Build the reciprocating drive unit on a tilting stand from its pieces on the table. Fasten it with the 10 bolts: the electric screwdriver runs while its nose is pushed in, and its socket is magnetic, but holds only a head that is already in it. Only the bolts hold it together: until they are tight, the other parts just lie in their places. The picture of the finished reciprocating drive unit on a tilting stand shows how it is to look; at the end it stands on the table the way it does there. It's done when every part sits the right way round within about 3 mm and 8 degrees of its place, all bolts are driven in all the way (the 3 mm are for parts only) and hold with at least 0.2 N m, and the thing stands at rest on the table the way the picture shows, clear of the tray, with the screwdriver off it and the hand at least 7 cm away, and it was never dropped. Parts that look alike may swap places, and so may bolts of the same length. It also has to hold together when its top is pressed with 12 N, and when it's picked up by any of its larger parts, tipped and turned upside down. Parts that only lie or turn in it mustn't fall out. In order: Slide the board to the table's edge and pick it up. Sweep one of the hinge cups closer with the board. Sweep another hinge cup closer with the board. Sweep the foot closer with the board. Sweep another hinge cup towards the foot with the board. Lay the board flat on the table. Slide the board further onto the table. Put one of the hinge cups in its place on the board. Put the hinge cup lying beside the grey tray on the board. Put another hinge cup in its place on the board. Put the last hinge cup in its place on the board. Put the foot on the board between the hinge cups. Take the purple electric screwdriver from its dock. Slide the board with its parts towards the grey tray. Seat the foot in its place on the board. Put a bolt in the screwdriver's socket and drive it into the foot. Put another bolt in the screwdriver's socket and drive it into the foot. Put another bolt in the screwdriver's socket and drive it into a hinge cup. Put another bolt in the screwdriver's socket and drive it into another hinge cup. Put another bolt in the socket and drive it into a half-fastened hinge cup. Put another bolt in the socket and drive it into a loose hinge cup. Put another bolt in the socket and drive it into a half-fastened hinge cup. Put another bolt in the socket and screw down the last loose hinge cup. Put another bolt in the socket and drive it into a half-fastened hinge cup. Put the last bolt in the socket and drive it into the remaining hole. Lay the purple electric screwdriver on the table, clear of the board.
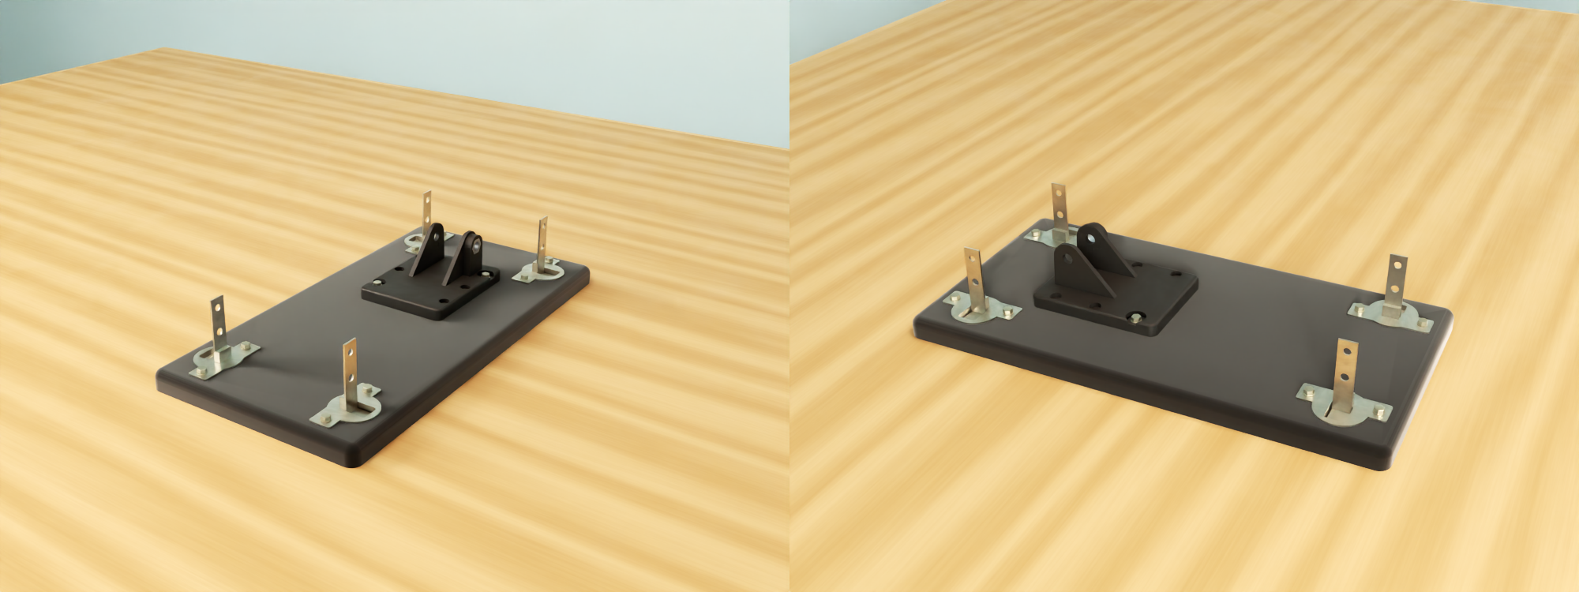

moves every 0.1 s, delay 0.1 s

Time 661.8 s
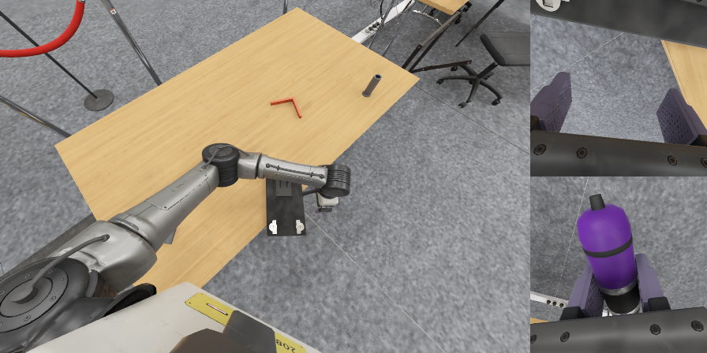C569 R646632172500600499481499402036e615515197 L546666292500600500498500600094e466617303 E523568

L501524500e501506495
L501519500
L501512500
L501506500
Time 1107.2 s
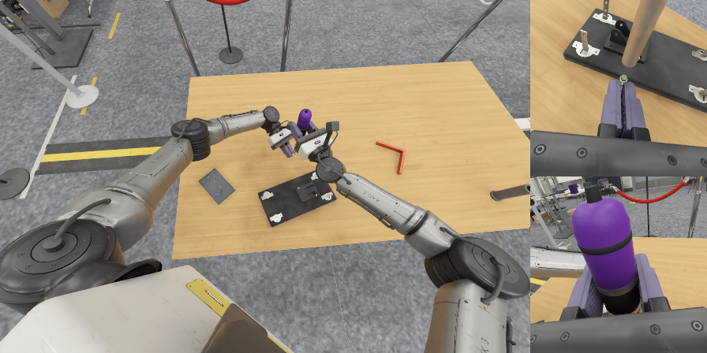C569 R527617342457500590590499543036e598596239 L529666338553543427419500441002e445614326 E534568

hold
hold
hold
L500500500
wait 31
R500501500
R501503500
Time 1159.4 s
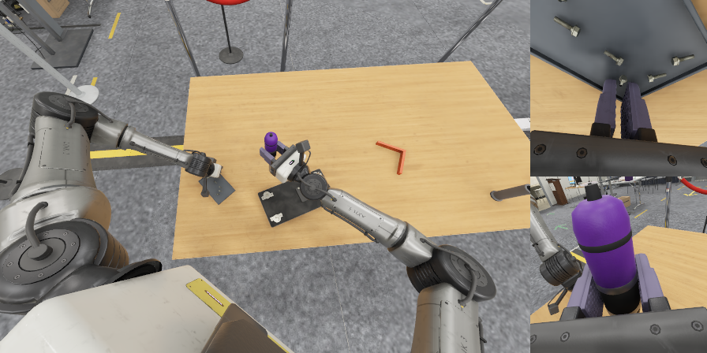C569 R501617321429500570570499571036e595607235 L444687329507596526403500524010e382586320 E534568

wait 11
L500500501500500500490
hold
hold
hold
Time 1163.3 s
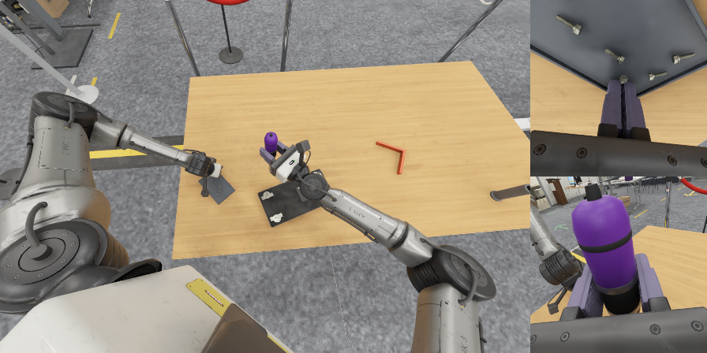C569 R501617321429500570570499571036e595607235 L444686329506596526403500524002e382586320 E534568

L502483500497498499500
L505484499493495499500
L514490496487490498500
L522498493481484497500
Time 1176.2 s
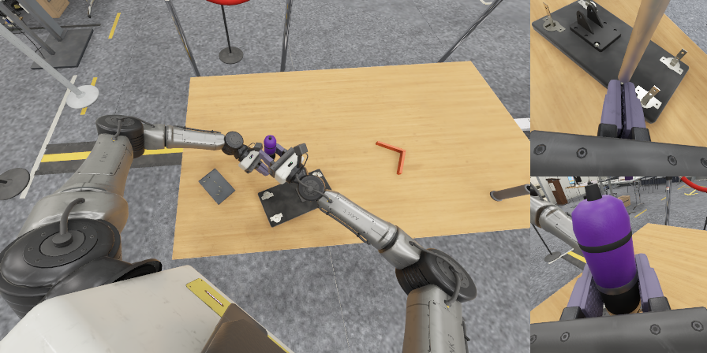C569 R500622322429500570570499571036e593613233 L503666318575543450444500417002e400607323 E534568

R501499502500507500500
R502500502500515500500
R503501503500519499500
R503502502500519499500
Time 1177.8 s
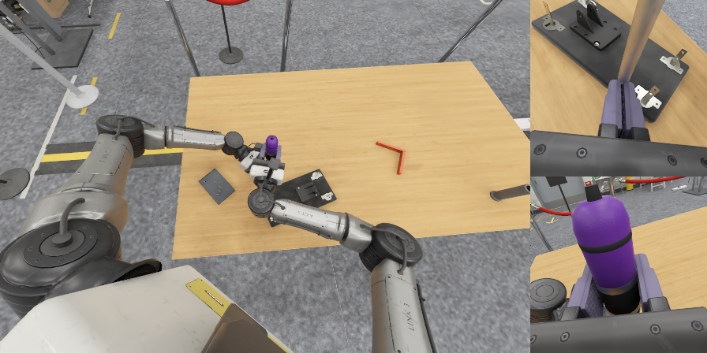C569 R506623323526500597597499474036e571617248 L503666319575543450445500417001e400607323 E534568

R501500500500507500500
R499500501500494500500
R499500501500490500500
R500500501500491500500
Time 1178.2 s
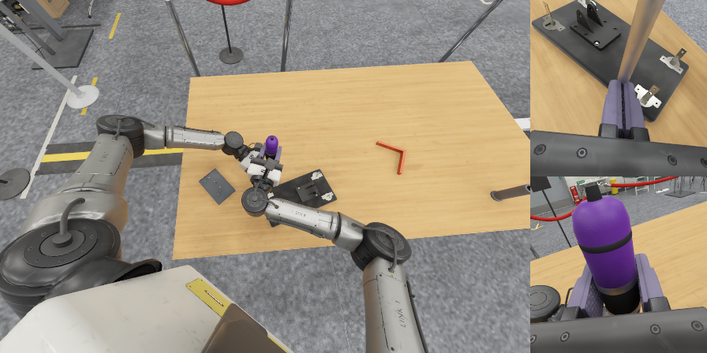C569 R507623323526501597597500474036e571618248 L504666319575543450445500417001e400607323 E534568

R498500501500494500500
R499500500
hold
hold
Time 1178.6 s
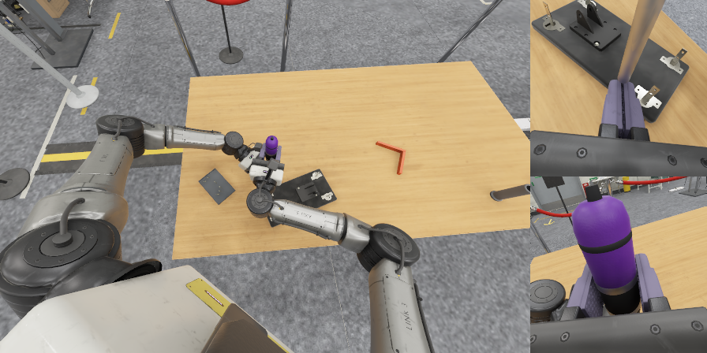C569 R506623323520501598598500480036e572617247 L503666318575543450444500417001e400607323 E534568

hold
L500499501
Re486543472
L501501500
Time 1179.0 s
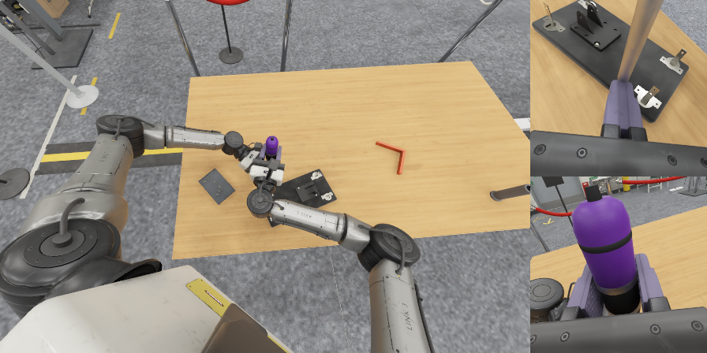C569 R506623324520501598598499480036e573617247 L503666319575543450444500417000e400607323 E534568

hold
L501500500
hold
hold
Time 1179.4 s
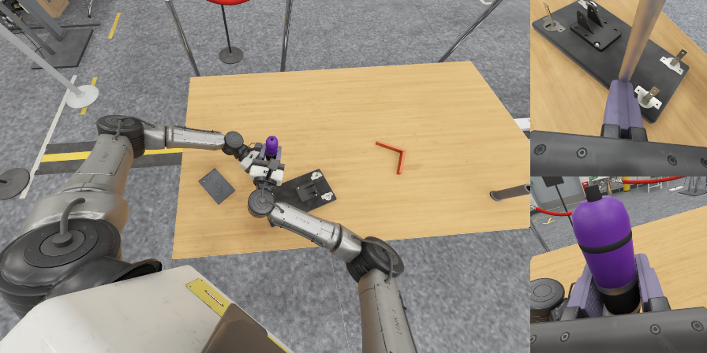C569 R506623324521501598598499480036e569628240 L504666319575543450444500417000e400607323 E534568

hold
hold
hold
hold
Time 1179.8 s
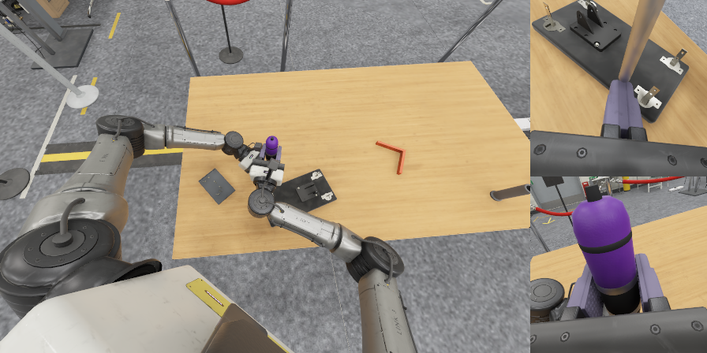C569 R506623323520501598598499480036e569628240 L503666319575543450444500417000e400607323 E534568

hold
hold
R500499501
hold
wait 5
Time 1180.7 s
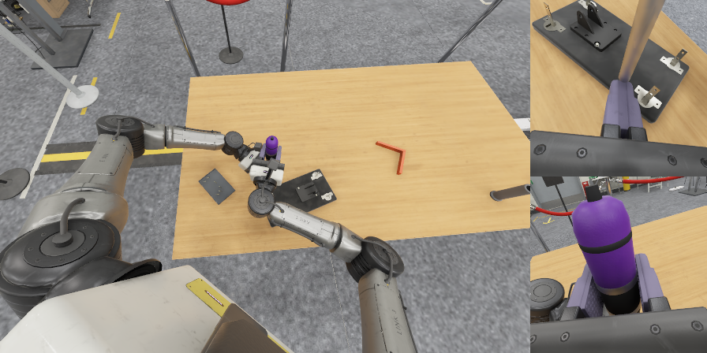C569 R506623324520501598598499480036e569628240 L503666319575543450445500417000e400607323 E534568

hold
hold
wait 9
L500500500500500500514
L500500500500500500511
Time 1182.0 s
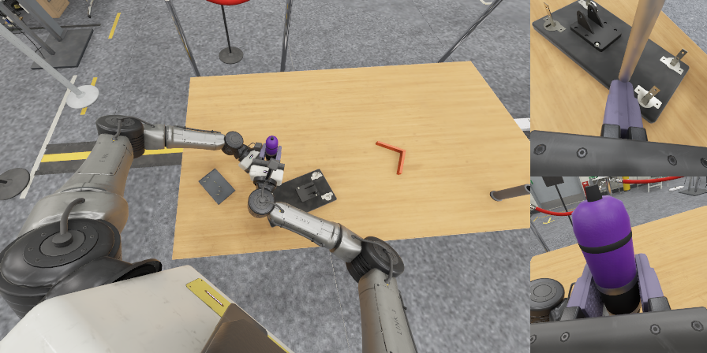C569 R506623323520501598598499480036e569628240 L503666319575543450445500417000e400607323 E534568

hold
hold
hold
hold
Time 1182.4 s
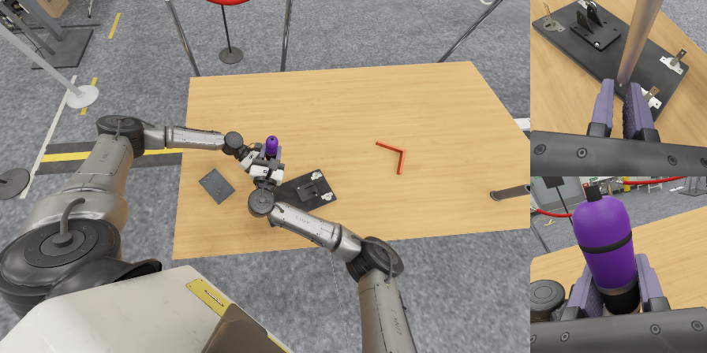C569 R506623324520500598598500480036e569628240 L503666319575543450444500417011e400607323 E534568

hold
hold
hold
hold
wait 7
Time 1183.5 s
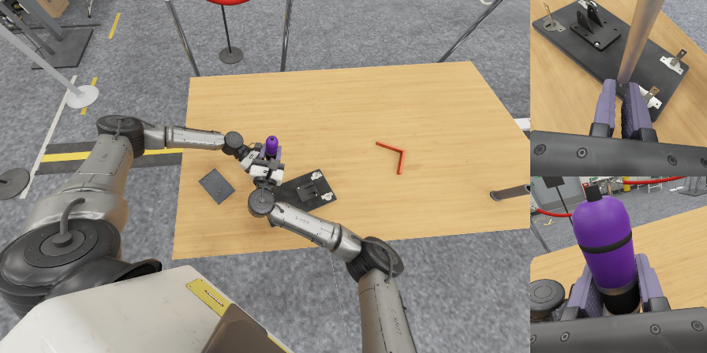C569 R506623324520501598598500480036e569628240 L503666319575543450445500417011e400607323 E534568

hold
hold
hold
hold
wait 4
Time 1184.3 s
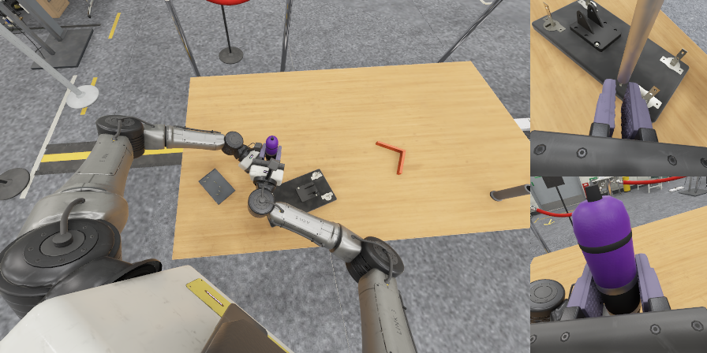C569 R506623324520501598598500480036e569628240 L503666319575543450445500417011e400607323 E534568

hold
hold
hold
hold
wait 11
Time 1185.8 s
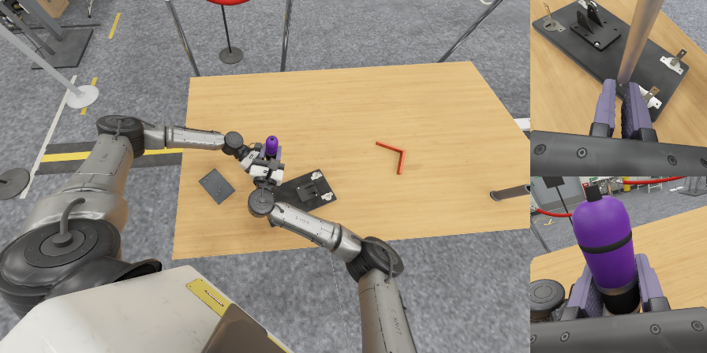C569 R506623324520501598598500480036e569628240 L503666319575543450445500417011e400607323 E534568

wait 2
R500498500 L499500501
R500497500 L498501502
R501495498500499500500 L494502505
R501494495500497500500 L490502508
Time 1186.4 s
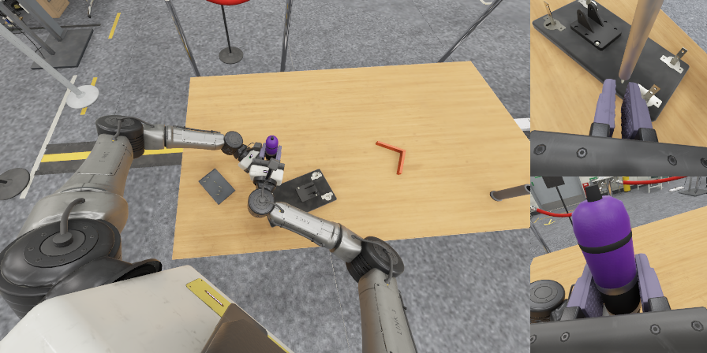C569 R506623323520501598598500480036e569628240 L503666319575543450445500417011e400607323 E534568

R503496486501494500500 L490503506501502501500
R505500477501490500500 L494503502501505502500
R509505468501486500500 L506503492502508502500
R510508462501483500500 L519503482504512502500
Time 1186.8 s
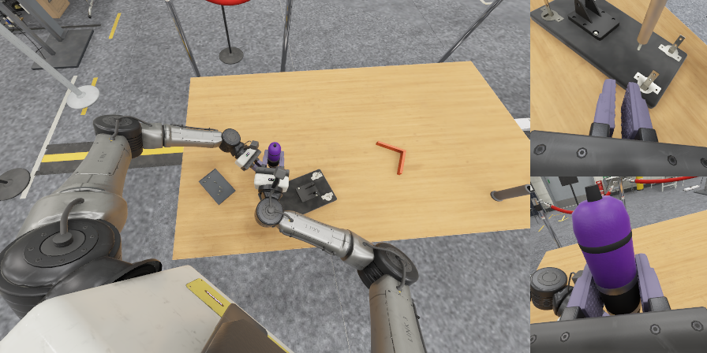C569 R507622316509500600600500491036e576627236 L499667321572545447441500419011e399606322 E534568

R510510458501482500500 L529502473504515503500
R510509457501481500500 L535502468504517504500e543501514
R509510458501482500500 L537502467504518504500
R509510461501483500500e532488463 L538503468504519504500
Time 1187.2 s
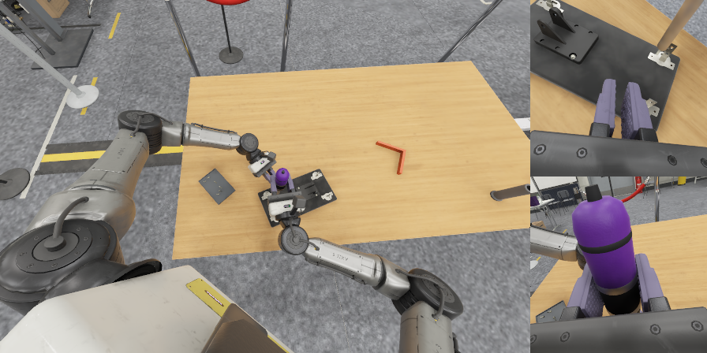C569 R512626295479498598598500521035e597624217 L514668307554552434422502438011e418607328 E534568

R507514468501486500500 L536504470504518503500
R505517477501489500500 L532505472503516503500
R497494511500505500500 L485498512499493499500
R495486520499509500500 L472496524
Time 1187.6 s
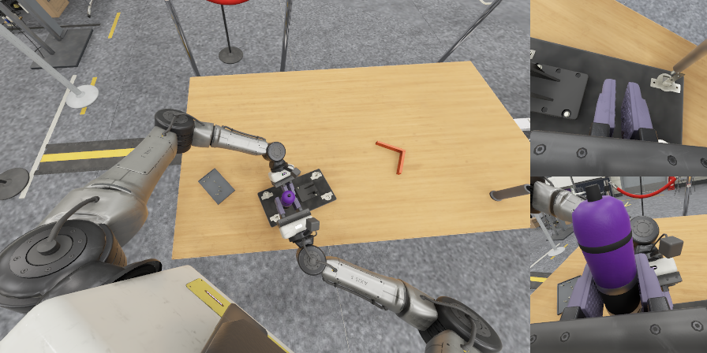C569 R514632286466498594594499534036e603622206 L526670297538556426411501455011e434609329 E534568

hold
hold
hold
R501499499
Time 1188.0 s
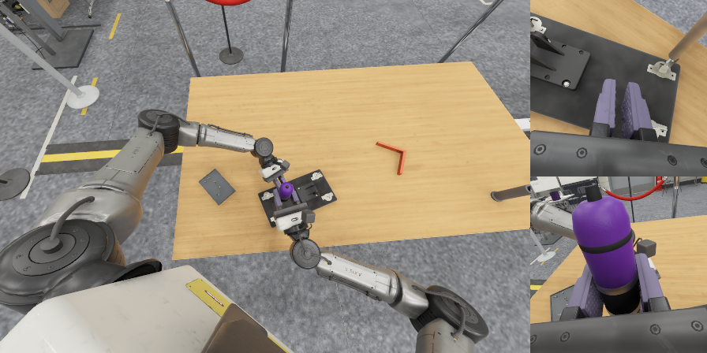C569 R514628290473498596596499527036e600622211 L520669302547554430417502445011e424609328 E534568

hold
hold
hold
hold
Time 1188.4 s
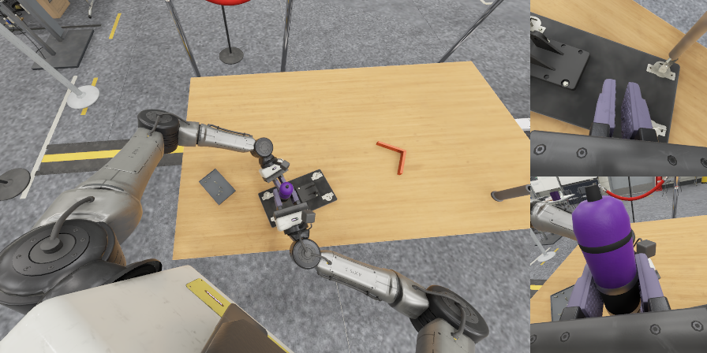C569 R513628291473498596596500527036e600622212 L519669303547554431417502444011e424609328 E534568

hold
hold
hold
hold
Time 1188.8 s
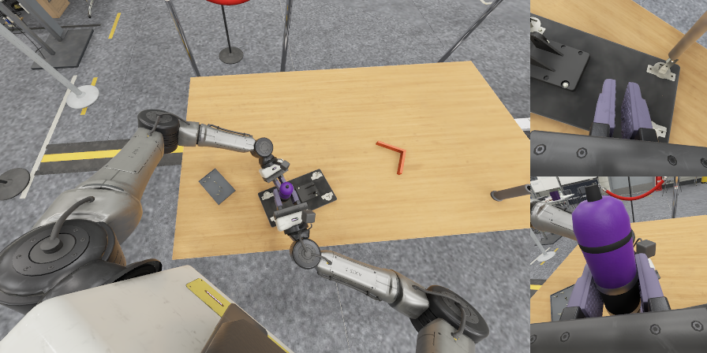C569 R513628291473498596596500527036e600622212 L519669303547554431417502444011e424609328 E534568

hold
hold
hold
hold
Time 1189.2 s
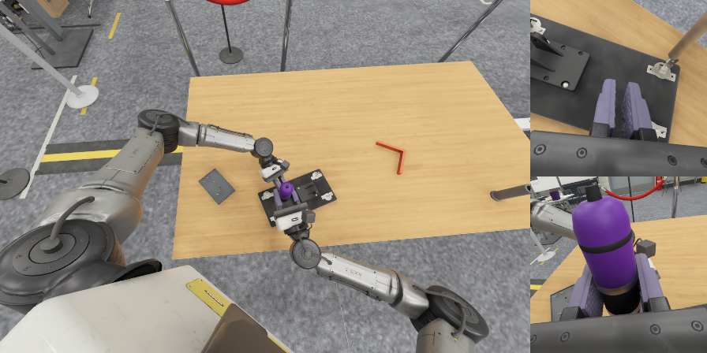C569 R513628291473498596596500527036e600622212 L518669303547554431417502444011e424609328 E534568

hold
hold
hold
hold
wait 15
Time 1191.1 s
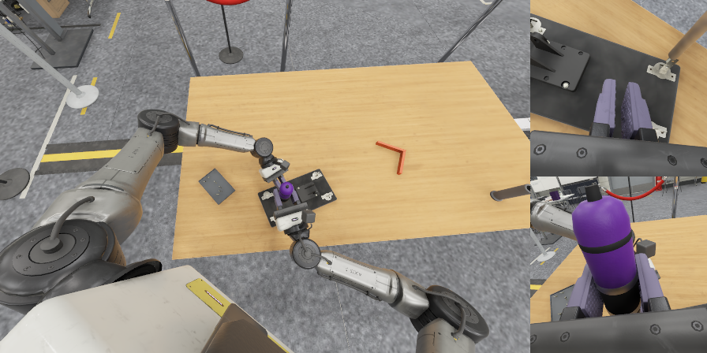C569 R513628291473498596596500527036e600622212 L518669303547554431417502444011e424609328 E534568

hold
hold
hold
hold
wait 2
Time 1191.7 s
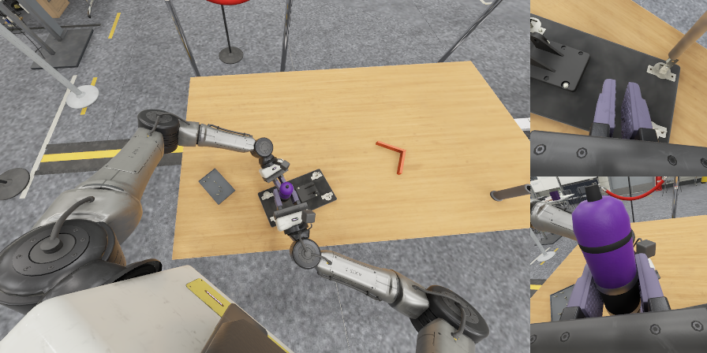C569 R513628291473498596596500527036e600622212 L518669303547554431417502444011e424609328 E534568

hold
hold
hold
hold
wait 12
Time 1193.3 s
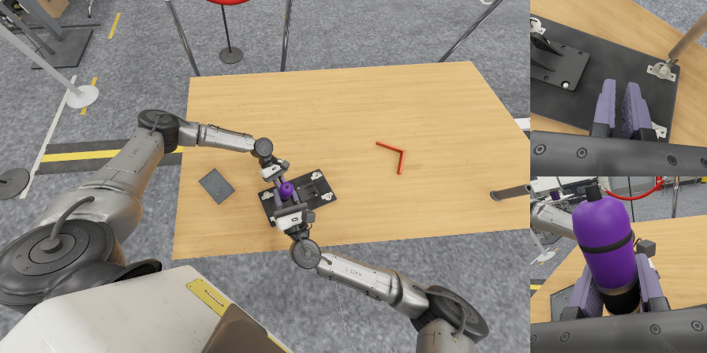C569 R513628291473498596596500527036e600622212 L518669303547554431417502444011e424609328 E534568

hold
hold
hold
hold
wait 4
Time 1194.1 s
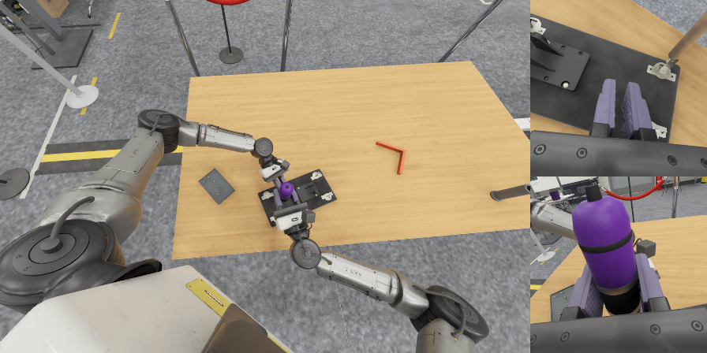C569 R513628291473498596596500527036e600622212 L518669303547554431417502444011e424609328 E534568

hold
hold
hold
hold
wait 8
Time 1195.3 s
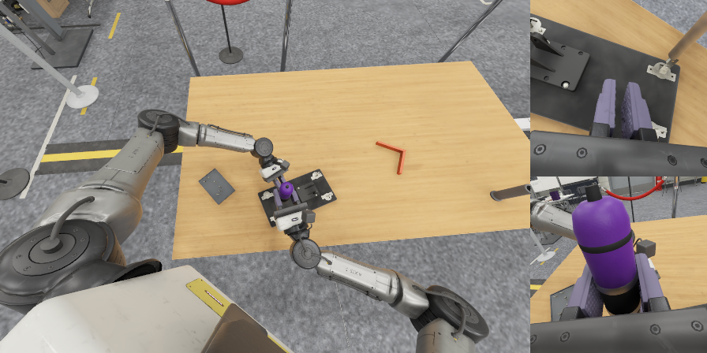C569 R513628291473498596596500527036e600622212 L518669303547554431417502444011e424609328 E534568

hold
hold
hold
hold
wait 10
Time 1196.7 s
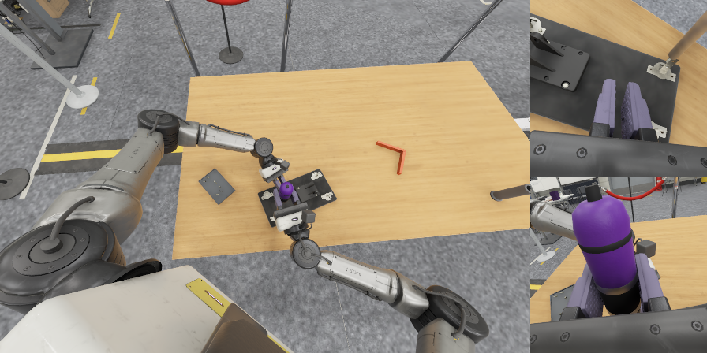C569 R513628291473498596596500527036e600622212 L518669303547554431417502444011e424609328 E534568

hold
hold
hold
hold
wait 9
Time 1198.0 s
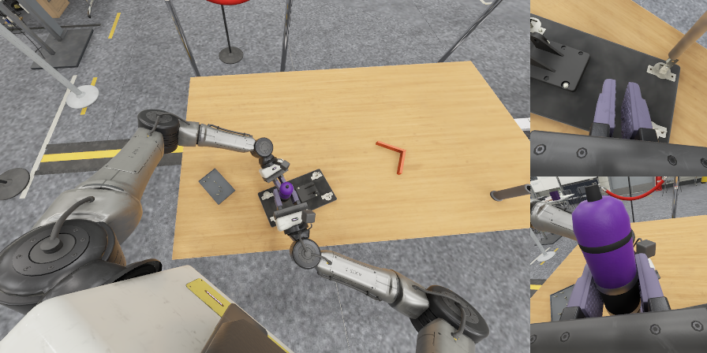C569 R513628291473498596596500527036e600622212 L518669303547554431417502444011e424609328 E534568

hold
hold
hold
hold
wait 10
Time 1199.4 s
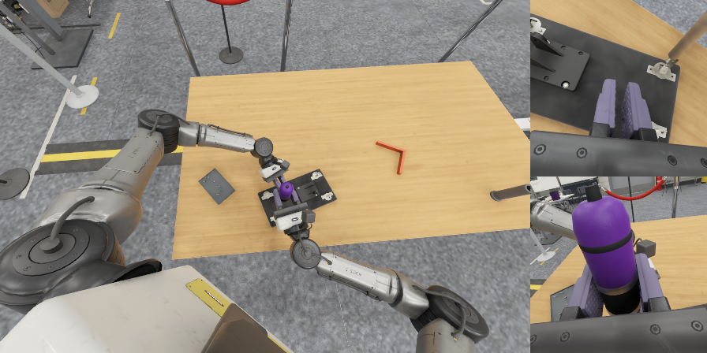C569 R513628291473498596596500527036e600622212 L518669303547554431417502444011e424609328 E534568

hold
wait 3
R500500499500499500500 L502500499500501500500
R501501496500498500500 L506500495500503501500e510497503
R502502492500496500500 L512500489501506501500
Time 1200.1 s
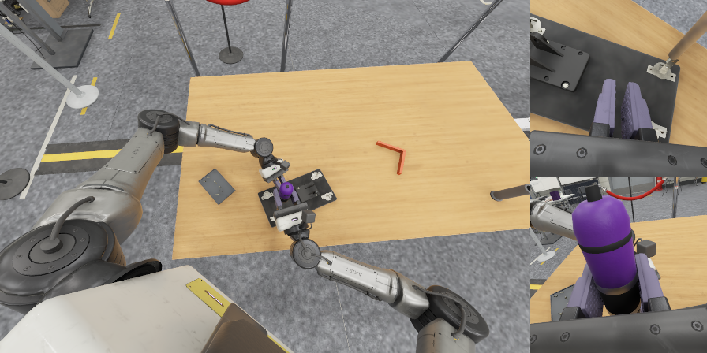C569 R513628291472498596596500528036e600622212 L519669303547554430417501445011e424609328 E534568

R503505489500495500500 L520501483501509502500
R503509489500495500500 L523505479501511502500
R502514490500495500500 L521511480501510502500
R501517493500496500500 L514517487502507501500
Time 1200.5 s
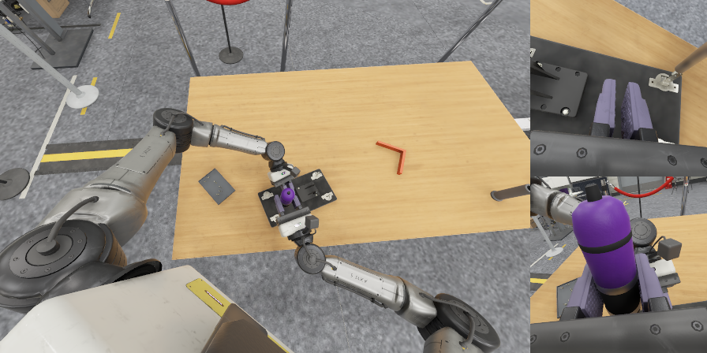C569 R514631286465498594594500535036e603622205 L527670295535556425410500457011e439610328 E534568

R500519497e498505492 L506522494501504501500
R500519500 L501522498
R500517500 L500517500
R500513500 L500512500
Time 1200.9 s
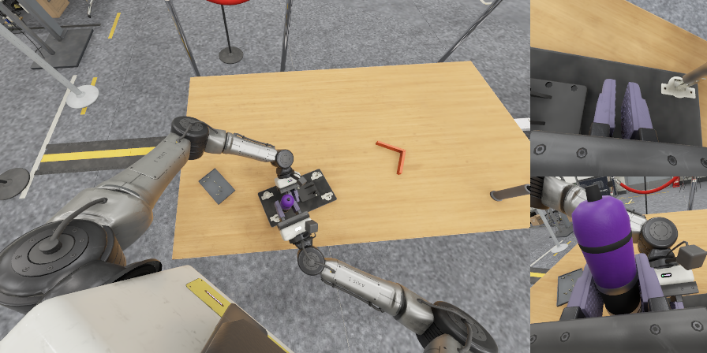C569 R514640285463498593593500537036e601625202 L530679293530557424407499462011e444615325 E534568

R501508500 L500508501
R501504501 L500505501
L500504501
L500504500
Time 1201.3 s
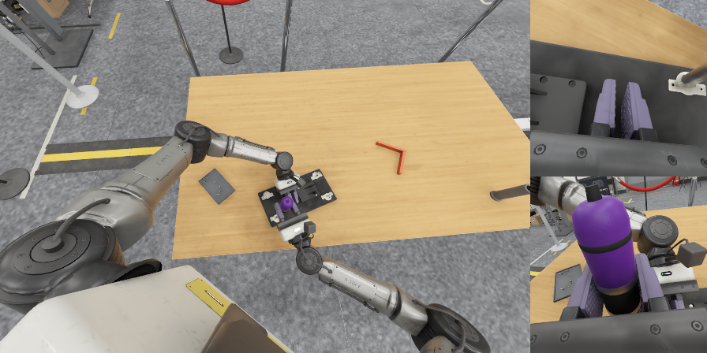C569 R514643285463498593593500537036e601626202 L530682293531557424407499462011e445616324 E534568

hold
hold
hold
hold
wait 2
